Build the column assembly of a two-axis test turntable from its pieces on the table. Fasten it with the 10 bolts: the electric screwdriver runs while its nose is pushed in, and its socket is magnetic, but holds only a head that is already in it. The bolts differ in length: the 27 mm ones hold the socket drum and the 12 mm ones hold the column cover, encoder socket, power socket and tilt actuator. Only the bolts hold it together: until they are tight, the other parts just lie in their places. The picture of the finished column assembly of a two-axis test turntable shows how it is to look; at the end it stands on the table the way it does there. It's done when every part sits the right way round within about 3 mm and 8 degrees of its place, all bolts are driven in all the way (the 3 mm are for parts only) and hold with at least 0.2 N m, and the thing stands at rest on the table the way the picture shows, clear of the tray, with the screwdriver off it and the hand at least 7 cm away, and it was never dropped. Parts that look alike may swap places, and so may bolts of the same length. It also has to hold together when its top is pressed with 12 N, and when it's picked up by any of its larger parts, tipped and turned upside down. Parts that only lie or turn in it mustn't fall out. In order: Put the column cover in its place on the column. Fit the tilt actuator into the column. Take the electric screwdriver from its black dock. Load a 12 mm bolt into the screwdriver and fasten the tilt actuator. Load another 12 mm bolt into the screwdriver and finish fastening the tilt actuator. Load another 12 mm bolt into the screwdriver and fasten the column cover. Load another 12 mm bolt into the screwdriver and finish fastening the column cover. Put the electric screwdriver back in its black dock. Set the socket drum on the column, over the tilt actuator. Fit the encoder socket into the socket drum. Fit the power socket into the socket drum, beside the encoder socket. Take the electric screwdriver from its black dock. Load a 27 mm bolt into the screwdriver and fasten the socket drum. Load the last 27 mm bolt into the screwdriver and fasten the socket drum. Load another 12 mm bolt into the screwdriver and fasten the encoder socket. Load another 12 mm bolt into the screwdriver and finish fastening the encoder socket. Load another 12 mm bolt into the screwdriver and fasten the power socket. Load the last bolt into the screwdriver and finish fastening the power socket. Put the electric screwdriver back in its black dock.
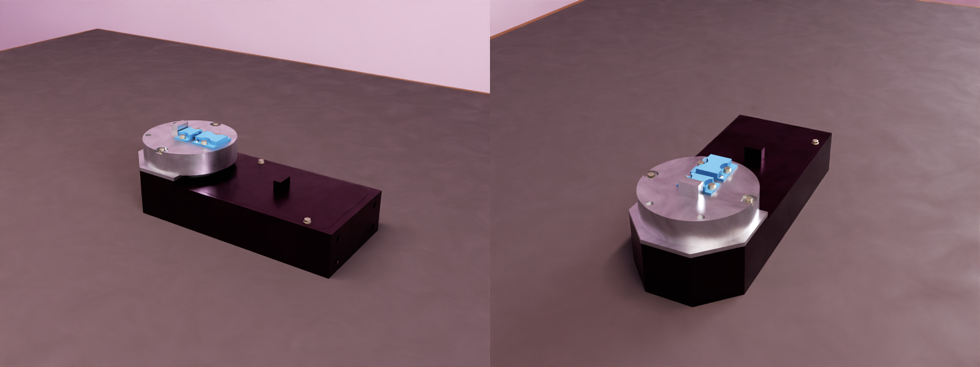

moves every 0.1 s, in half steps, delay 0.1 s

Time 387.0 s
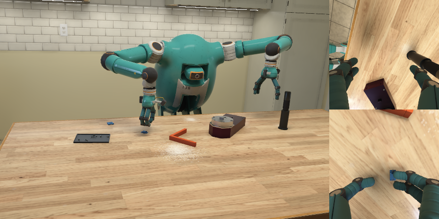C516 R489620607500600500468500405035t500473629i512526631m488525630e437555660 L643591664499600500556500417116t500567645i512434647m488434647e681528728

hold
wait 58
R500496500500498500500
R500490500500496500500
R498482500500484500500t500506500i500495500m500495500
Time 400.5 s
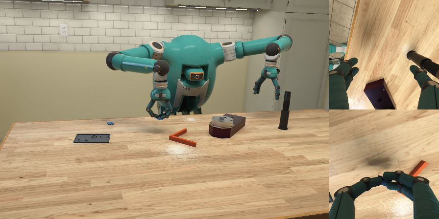C516 R505611605500600500600500502005t500487630i512506629m488512631e446554652 L643592664500600500556501417116t500567645i512434647m488434647e681527728

R600470503500506498500e573494465
R599474505500508500500
R599472505500508500500
R596478508500506500500
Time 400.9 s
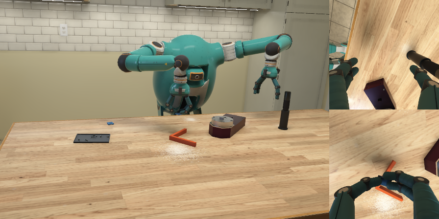C516 R527604606500600500600500497005t500487630i512506629m488512631e462554644 L643591664500600500556500417116t500567645i512434647m488434647e681526728

R599476507500506500500
R601484507500508500500
R601490507498508500500
R601496505498506500500
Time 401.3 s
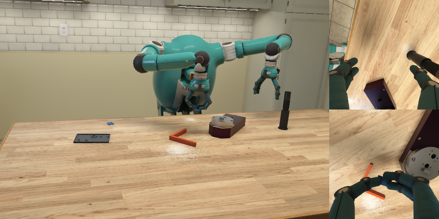C516 R549600608500600500600501491005t500487630i512506629m488512631e482553639 L643591664500600500556500417116t500567645i512434647m488434647e681526728

R599498505500506498500
R587504506500506498500e583490505
R570510507498506500500
R544518503
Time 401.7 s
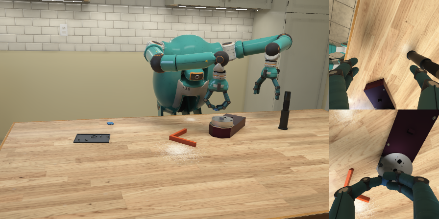C516 R570600609500600501599500486005t500487630i512506629m488512631e502552639 L643591664500600500556500417116t500567645i512434647m488434647e681526728

R522526501
R508530500 L500500500
R502528500
R498520500m500495497
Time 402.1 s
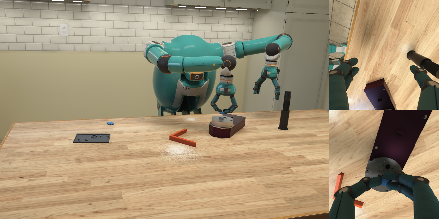C516 R576605609499600500599500485005t500487630i512506629m488512631e509554641 L643591664500600500556500417116t500567645i512434647m488434647e681526728

R498512502
hold
hold
hold
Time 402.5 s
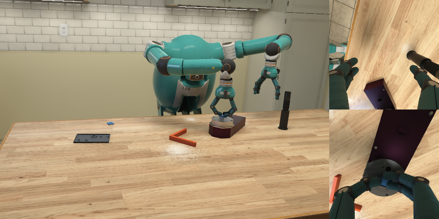C516 R576608610500600499599500485005t500487630i512506629m488511631e508556641 L643591664499600500556501417116t500567645i512434647m488434647e681526728

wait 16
R500502498500502498500
R501504494504502493500
R500506492503502486500
R499506494497502483500
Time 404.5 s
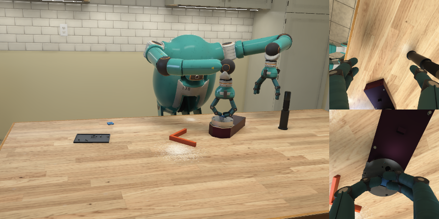C516 R576608609502600501599498484005t500487630i512506629m488511631e508556640 L643591664499600500556500417116t500567645i512434647m488434647e681526728

R498508500493500486500
R498506500495500493500
R500504500
R500504502
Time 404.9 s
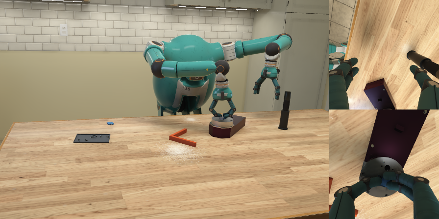C516 R576609608512599498598488484005t500487630i512506629m488511630e501559640 L643591664499600500556500417116t500567645i512434647m488434647e681526728

R498504502
R496504501
hold
R498504502502500502500m500495498
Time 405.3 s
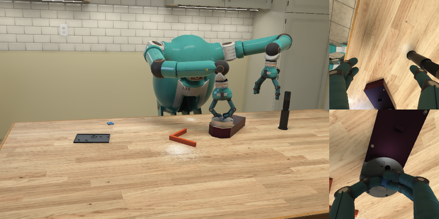C516 R576609609512599498598488484005t500487630i512506629m488512630e501559640 L643591664499600500556501417116t500567645i512434647m488434647e681526728

R498504502503500505500
R500504500506500509500
R500504498507500514500
R502502498509500514500i500499500m500494497
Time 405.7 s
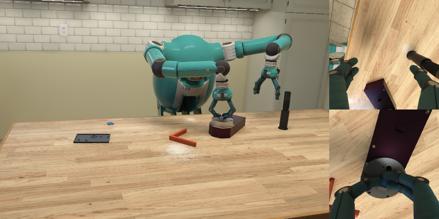C516 R576610609508600500598492483004t500488629i512506629m488511631e503558640 L643591664500600500556501417116t500567645i512434647m488434647e681526728

R502500500508500512500
R502502500t500503498m500496499
hold
hold
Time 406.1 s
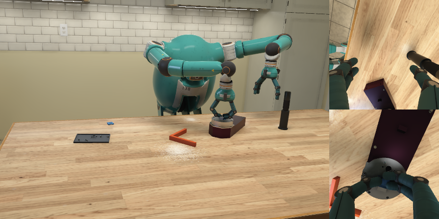C516 R576610609500600505599501483003t500487630i512505629m488510630e510557641 L643591664500600500556500417116t500567645i512434647m488434647e681526728

hold
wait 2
R500502498
hold
hold
